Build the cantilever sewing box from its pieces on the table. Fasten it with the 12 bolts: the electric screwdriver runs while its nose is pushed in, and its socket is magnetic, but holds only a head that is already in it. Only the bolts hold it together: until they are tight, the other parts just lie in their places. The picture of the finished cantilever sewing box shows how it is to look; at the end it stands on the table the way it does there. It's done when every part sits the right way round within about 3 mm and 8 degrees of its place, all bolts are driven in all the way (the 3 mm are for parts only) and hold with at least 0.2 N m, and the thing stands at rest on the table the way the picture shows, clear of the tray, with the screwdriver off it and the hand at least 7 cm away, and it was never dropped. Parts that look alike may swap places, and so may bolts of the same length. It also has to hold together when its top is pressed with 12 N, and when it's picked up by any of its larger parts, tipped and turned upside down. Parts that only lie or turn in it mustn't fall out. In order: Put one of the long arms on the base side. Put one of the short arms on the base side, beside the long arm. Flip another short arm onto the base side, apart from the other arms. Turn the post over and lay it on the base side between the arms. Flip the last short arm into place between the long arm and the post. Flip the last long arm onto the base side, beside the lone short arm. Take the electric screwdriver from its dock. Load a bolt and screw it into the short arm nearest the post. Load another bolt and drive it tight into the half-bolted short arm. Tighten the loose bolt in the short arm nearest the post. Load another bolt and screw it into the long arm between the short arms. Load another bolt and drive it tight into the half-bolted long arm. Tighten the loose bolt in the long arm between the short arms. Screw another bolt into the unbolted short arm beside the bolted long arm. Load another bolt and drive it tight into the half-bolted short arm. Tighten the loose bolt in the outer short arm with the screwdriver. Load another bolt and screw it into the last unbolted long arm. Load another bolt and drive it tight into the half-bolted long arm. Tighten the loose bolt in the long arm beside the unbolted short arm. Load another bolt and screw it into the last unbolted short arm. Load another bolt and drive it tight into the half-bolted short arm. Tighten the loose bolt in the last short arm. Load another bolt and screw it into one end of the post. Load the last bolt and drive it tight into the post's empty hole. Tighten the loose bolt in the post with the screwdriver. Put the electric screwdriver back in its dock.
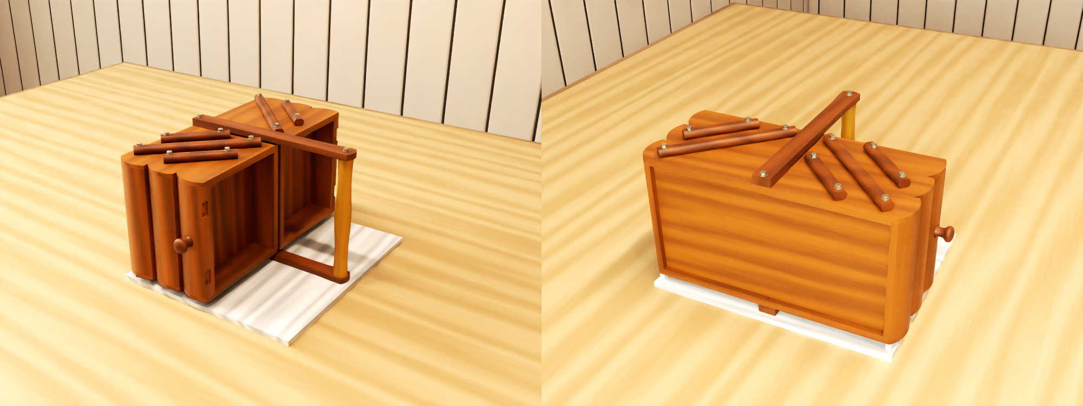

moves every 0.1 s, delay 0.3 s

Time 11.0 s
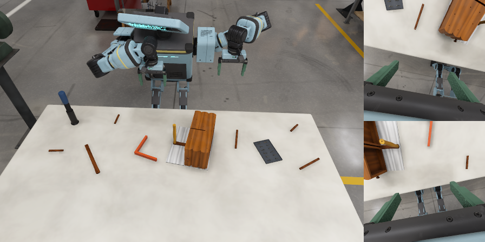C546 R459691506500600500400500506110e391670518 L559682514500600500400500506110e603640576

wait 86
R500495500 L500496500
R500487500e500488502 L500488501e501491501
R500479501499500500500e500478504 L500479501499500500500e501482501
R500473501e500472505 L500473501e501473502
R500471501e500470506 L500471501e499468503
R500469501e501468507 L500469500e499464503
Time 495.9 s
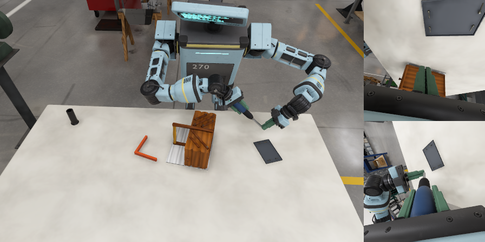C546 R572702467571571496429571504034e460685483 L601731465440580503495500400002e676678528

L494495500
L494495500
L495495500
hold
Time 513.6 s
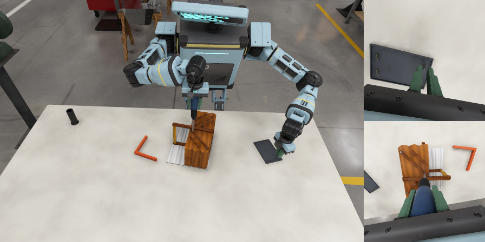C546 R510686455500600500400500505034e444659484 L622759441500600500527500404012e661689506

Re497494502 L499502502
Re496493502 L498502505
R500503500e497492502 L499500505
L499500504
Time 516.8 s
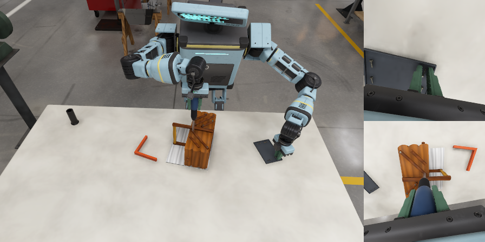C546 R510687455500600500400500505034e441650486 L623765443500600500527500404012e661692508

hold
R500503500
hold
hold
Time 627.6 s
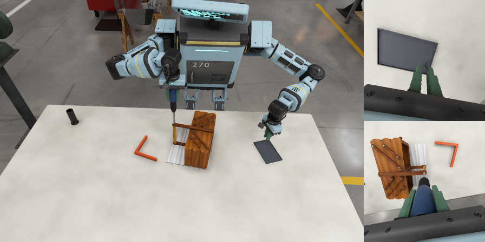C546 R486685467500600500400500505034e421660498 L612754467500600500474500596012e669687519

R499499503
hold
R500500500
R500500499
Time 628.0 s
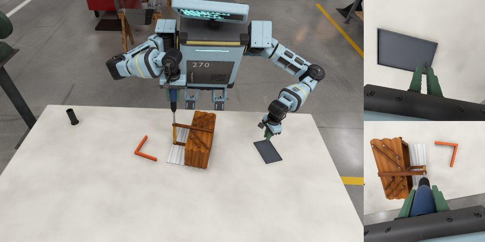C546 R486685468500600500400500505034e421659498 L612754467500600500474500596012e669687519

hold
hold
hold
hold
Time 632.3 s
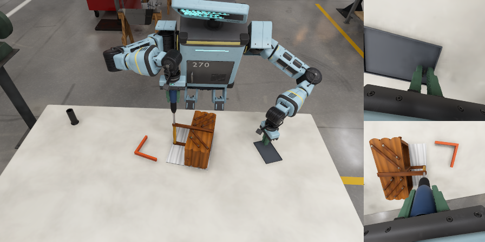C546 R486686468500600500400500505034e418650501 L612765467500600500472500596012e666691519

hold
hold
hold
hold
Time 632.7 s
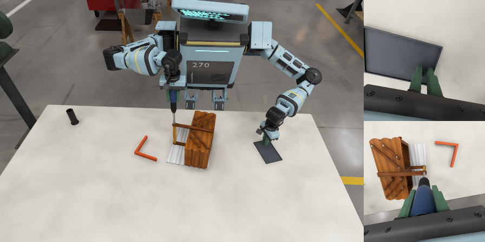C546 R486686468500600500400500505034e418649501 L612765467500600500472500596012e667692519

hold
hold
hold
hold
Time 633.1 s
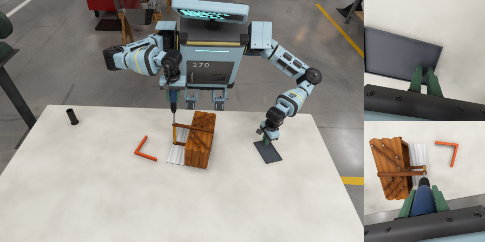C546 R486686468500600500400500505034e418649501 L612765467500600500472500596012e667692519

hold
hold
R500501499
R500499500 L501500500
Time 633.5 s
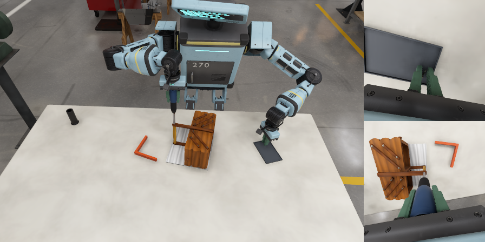C546 R486687468500600500400500505034e418649501 L612765467500600500472500596012e667692519

R500496500 L502500500
R500492500 L501501500
R500490500
R500493500
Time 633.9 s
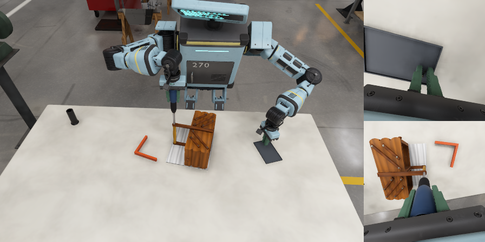C546 R486686468500600500400500505034e418649501 L612765467500600500472500596012e667692519

hold
hold
L500501500500500500488
hold
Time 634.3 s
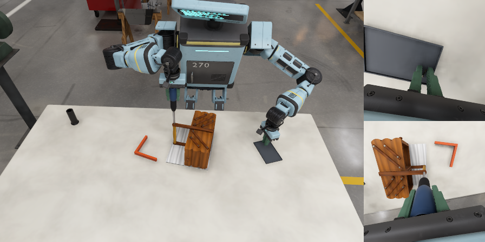C546 R486684468500600500400500505034e418648501 L613765467500600500472500596012e667692519

hold
hold
hold
hold
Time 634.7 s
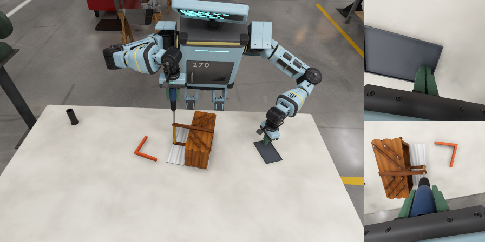C546 R485684468500600500400500505034e418648501 L612765467500600500472500596001e667692519

hold
hold
hold
hold
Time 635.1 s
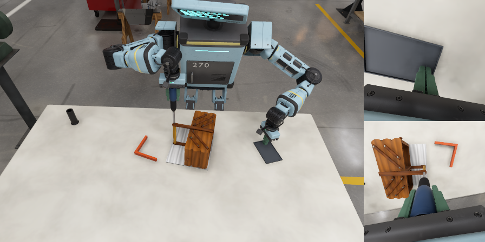C546 R485684468500600500400500505034e418648501 L612765467500600500472500596001e667692519

L500500501
L500497501
L500493500
L500488500
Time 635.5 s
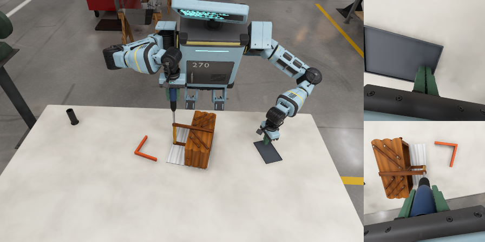C546 R485684468500600500400500505034e418648501 L612765467500600500472500596002e667692519

L500488500
hold
hold
hold
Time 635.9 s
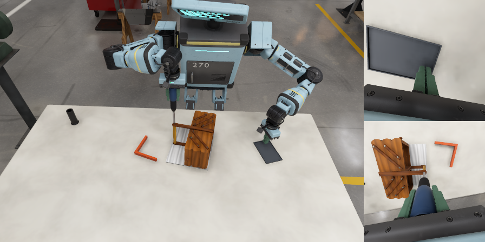C546 R486684467500600500400500505034e418648501 L612761467500600499472501596002e667690519

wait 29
R501497500 L500495500500498500500
R501494500 L500488500500494501500
R500492500 L499484500501486503500
R500490501e500490502 L498485500502476506500
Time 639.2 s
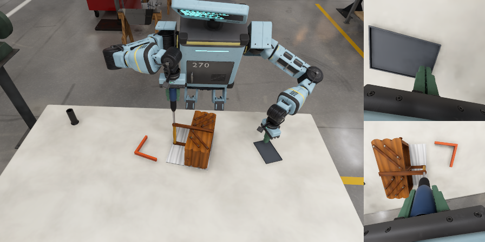C546 R486684467500600500400500505034e418648501 L613761467500600500472500596002e668690519

R501487501e501483503 L498488499502470507500
R504482500 L498490499503468507500
R514481500500500498500e509486496 L498491500504468508500
R529484500499500495500 L498492500505468508500e505494507
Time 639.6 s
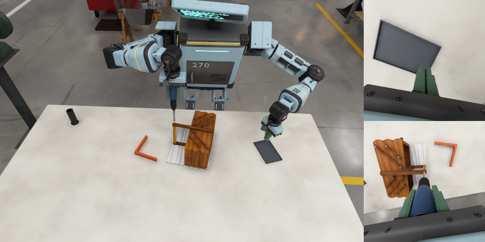C546 R486681468500600500400500505034e419646501 L612755467495600500453497588002e669688520

R542489500499500492500 L498492499506468507500
R550494500499500489500 L499491498506468507500
R553503500500500487500 L498494500508468507500
R553505501500500486500 L498492500508469507500
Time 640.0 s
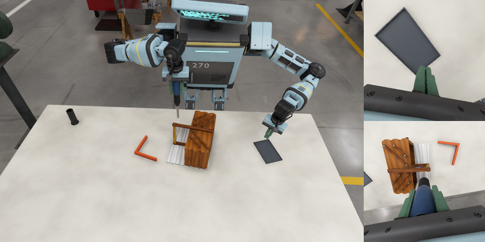C546 R492674468504600500400504505034e423640499 L611751467484599501418486556002e671686523

R553508502499500485500 L498492500509469507500
R553510502499500484500 L498492500510469507500
R552512501499500483500 L497492499511469507500
R551512500499500483500 L498492499512470507500
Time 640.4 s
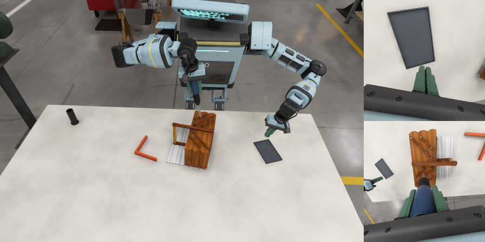C546 R514674468521598499402521505034e432641492 L610747466473596501404473510002e673684525

R550514500499500484500 L498491499513470508500
R549516500499500484500 L498491500514470507500
R547520501499500485500 L498491500515471507500e503493503
R544524500499500486500 L497491499515472507500
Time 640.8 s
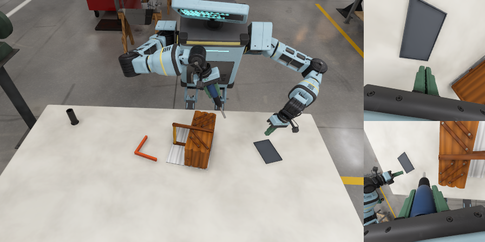C546 R537679468544590498410544505034e440650487 L609744466462593502414466461002e674683528

R539525499500500488500 L497491499516472507500
R531525499500500491500 L496491500517472507500
R524522500499500493500 L496489500517473506500
R518519500499500495500 L496488500518473506500
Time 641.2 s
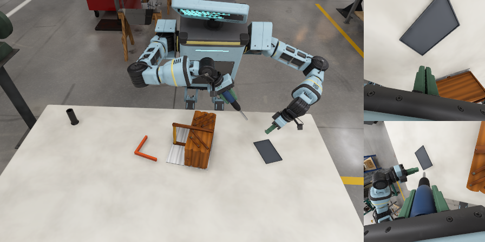C546 R557688468562578497422562504034e449661483 L608740466452588503444471422002e675681529

R513515500 L494488500516478505500
R509513500 L493489500509488503500
R506509500 L493491500503496502500
L497495500501499501500
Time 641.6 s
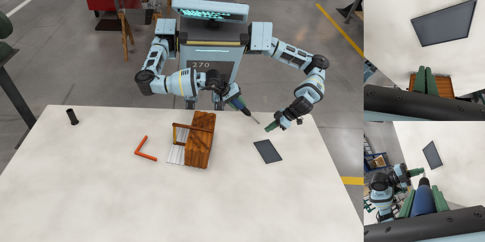C546 R569697468570571496429570504034e455671482 L607735466442582503483492402002e676679531

R500500500500500499500
hold
hold
hold
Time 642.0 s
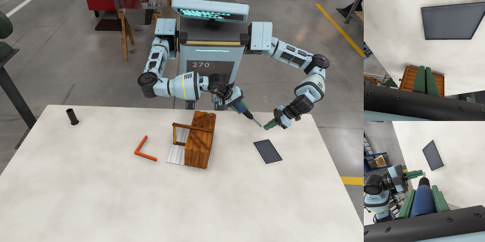C546 R572701467570571496429570504034e458673482 L604732466439580503495500400002e676679530

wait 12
L499500500
L498501500
L496502500
L495501500
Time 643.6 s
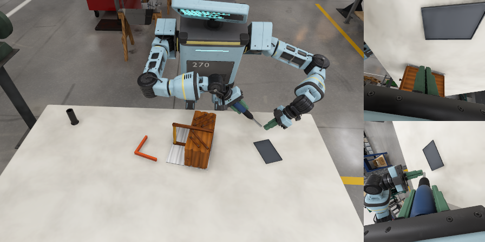C546 R572701467571571496429571504034e457674482 L604732465439580503495500400002e676679530

L495501500
L496499500
L496498500
L497497500
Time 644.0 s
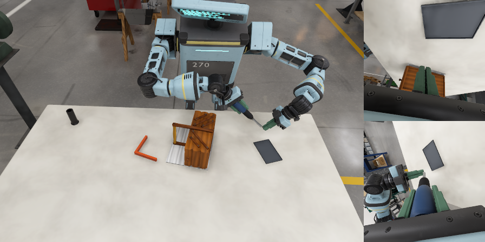C546 R572701467571571496429571504034e457674482 L603732465439579503495500400002e676680530

L497498501
L497497500
L496496500
L495495500
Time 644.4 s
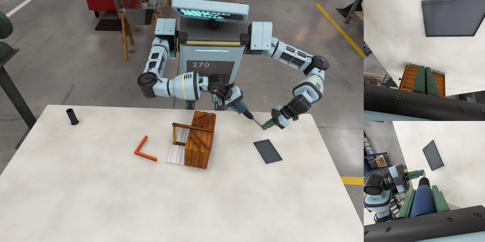C546 R572701467571571496429571504034e457674482 L601732465440580503495500400002e675680529

L494495500
L494494500
L494494500
L495495500
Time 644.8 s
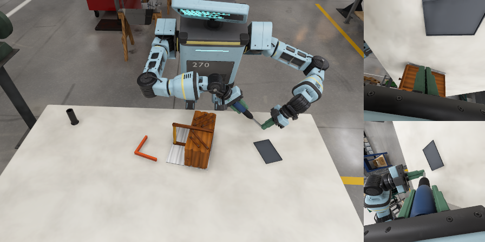C546 R571701467571571496429571503034e457673482 L600731466440580503495500400002e675680529

hold
R503503501 L499500500
R503502501 L503502500
L502502500
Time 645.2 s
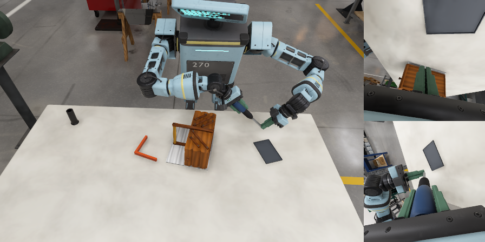C546 R571701467571570497430571503034e457673482 L599730465441580503495500400002e675680528

hold
R500500500
hold
hold
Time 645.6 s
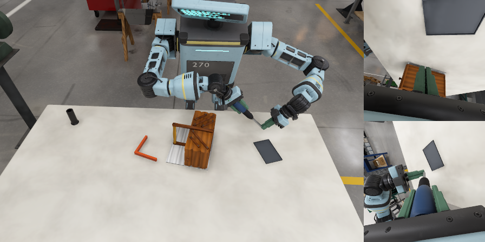C546 R572701467571571496429571504034e457673482 L600731465440580503495500400002e675680529

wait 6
L500499500500500500514
L499500500500500500509
hold
hold
hold
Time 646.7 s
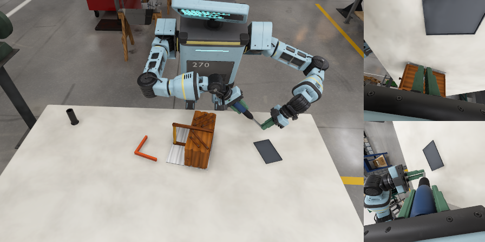C546 R572701467571571496429571504034e457673482 L600731465440580503495500400013e675680529

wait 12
L501499500
L504497500
R498497500 L508494500
R492491500 L511491500499500499500
R484485498500500503500e490484500 L512487501498502496500
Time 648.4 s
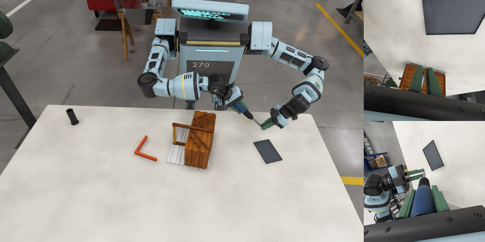C546 R572702467571571496429571504034e457674482 L600731465440580503495500400011e675681528

R477481496501500509500 L510481502496505492500
R475480494501500514500 L507477501495508489500
R476482492501500516500 L506478501495509488500
R477484492500500517500 L504480501495509487500
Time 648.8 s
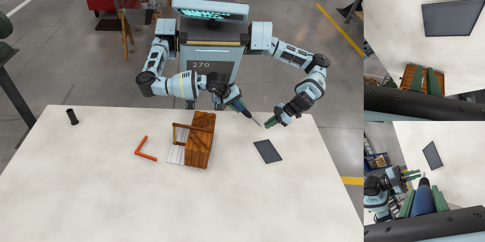C546 R568698467569572496428569504034e455671482 L604727466442581503494499400011e676677530

R478485493500500518500 L503482502495509487500
R479486493501500518500 L502482502495510487500
R479486492501501517500 L502482502496510487500
R478485492500500517500 L502482501497510487500
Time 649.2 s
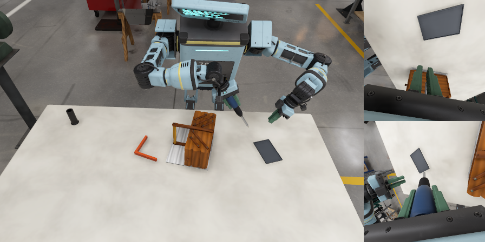C546 R558691464551586498414551504034e455658481 L607717466457590502480493402011e676675527

R477484492500500517500 L502481501497510487500
R477484492501500517500 L502480502497510487500
R477485492501500515500 L501478502498511487500e491492480
R479488491500500511500 L501477501499510488500e491486480
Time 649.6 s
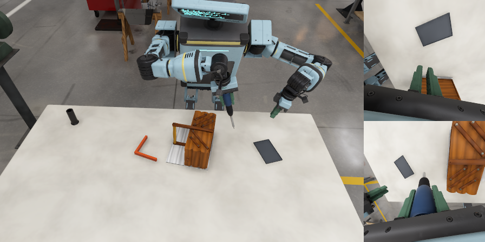C546 R548685461526596499404526505034e461647481 L608710467476597501465492407011e673675521

R482492492500500508500 L501478501500508491500e493484484
R486497494500500505500e498493502 L500483501500505494500
R491503496 L501492501500502497500
R496505498 L500498500
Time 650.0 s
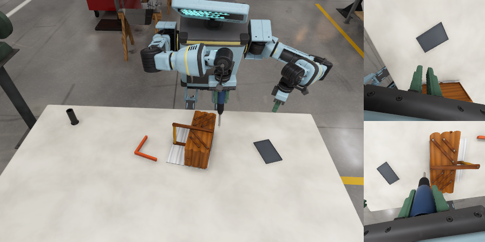C546 R539679457505600500400505505034e464639482 L609700467494600500450497414011e669671512

hold
L500500500
hold
R500499500
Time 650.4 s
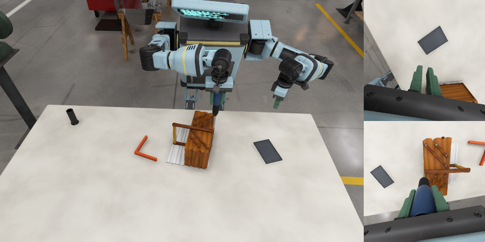C546 R534680455501600500400501505034e463638483 L609696468500600500446500416011e668668509

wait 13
R499500501
R499502501
R499503501
R499502501
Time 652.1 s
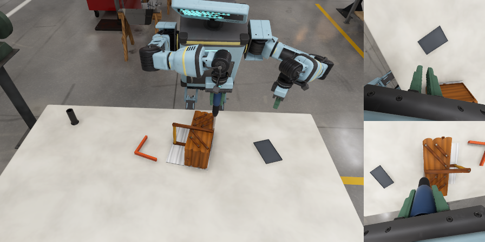C546 R534680455501600500400501505034e463638483 L609696467500600500446500416011e668668509

R499501501
R500501501
R500501501
R500501500
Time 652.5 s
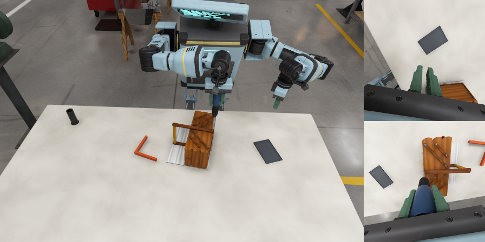C546 R534681456501600500400501505034e462639483 L609696467500600500446500416011e668668509

R500501500
hold
R500500501
R500501500
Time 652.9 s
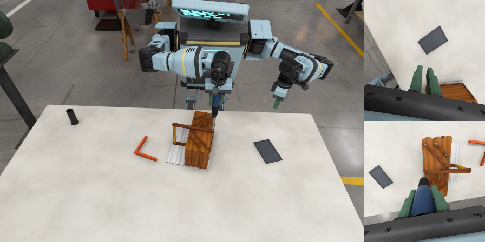C546 R534682456501600500400501505034e462639483 L609696467500600500446500416011e668668509

hold
R500499500
hold
hold
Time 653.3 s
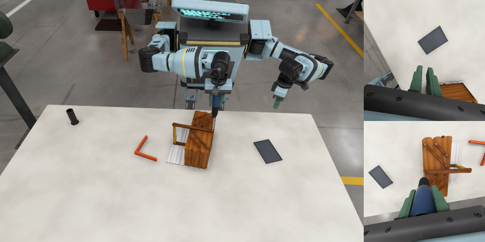C546 R534683456501600499400501505034e462639483 L609696468500600500446500416011e668668509

hold
hold
hold
hold
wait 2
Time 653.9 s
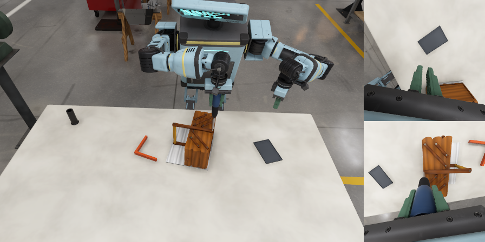C546 R534683456501600500400501505034e462640483 L609696467500600500446500416011e668668509

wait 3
R499499500
R499500499
R498500499
R499501499
R501501500
R503500501500500501500
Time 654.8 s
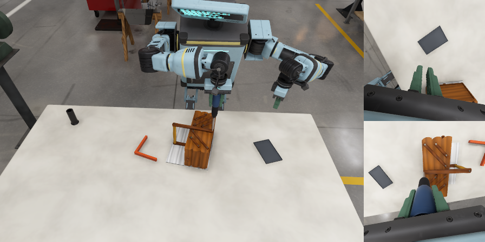C546 R533683456501600500400501505034e462640483 L609696468500600500446500416011e668668509

R503500501
R503500501
R500500501
R498500501
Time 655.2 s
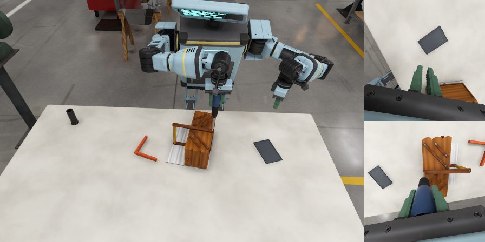C546 R534683456500600500400500505034e462639482 L609696468500600500446500416011e668668509

R497500501
R497499500
R499500500
R501500499
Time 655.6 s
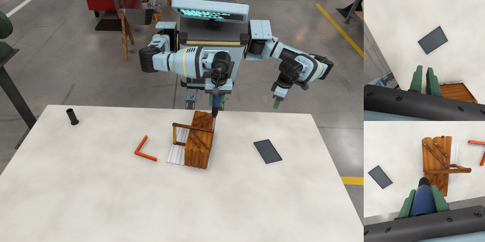C546 R534683456500600499400500505034e462639482 L609696468500600500446500416011e668668509

hold
hold
hold
hold
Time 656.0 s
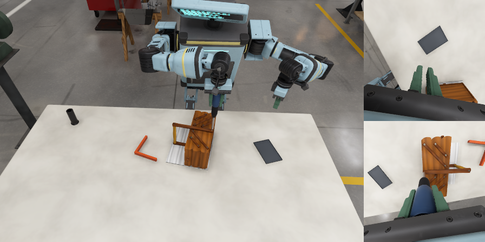C546 R534683456500600500400500505034e462640482 L609696468500600500446500416011e668668509

Re505536493
hold
hold
hold
hold
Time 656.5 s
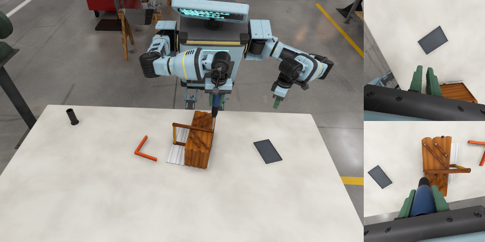C546 R534683456500600500400500505034e463645481 L609696468500600500446500416011e668668510

hold
R501500500
hold
R502500500
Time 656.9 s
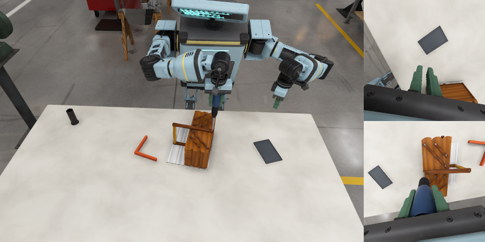C546 R534683456500600499400500505034e464649481 L609696468500600500446500416011e668668510

R503499500
hold
R500500500
R497500501
